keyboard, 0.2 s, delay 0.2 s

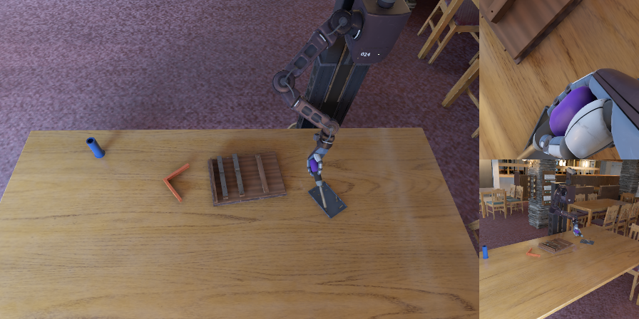R 341 1091 608, 6 36 -93, -46 84 29, 21, tips 12 22 104, 20 54 105, 6 58 105, -9 36 47, -18 35 42. Base. Camera 1180, 1 85 52, 100 -2 0

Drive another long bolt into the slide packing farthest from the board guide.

> x15
